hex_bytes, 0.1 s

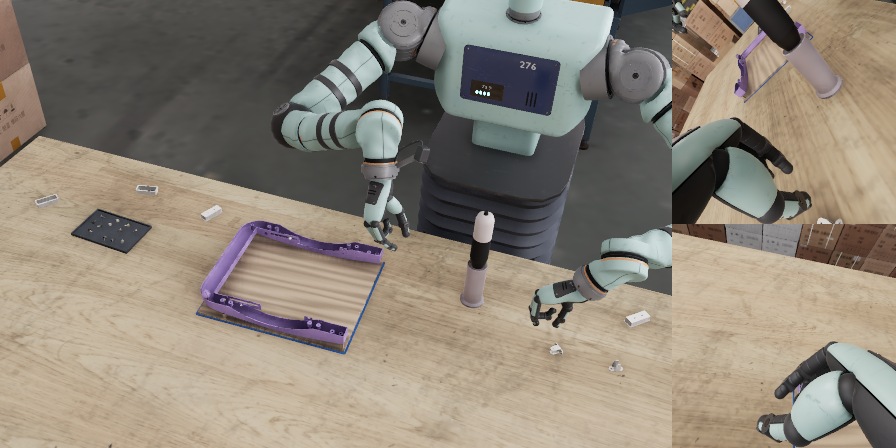R 115 907 1040, 53 85 -7, -64 35 -68, 11, tips 13 23 105, 13 56 106, 5 37 62. L 396 1067 991, 0 100 0, 99 0 -10, 12, tips 13 -22 105, 13 -57 106, 6 -36 62. Base. Camera 1132, 0 64 77, 100 -1 0

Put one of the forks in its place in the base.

8AC80380C822853857DBA8008008008008008008008008007E981980A7EB8048E0D94800800800800800800800800800800800800
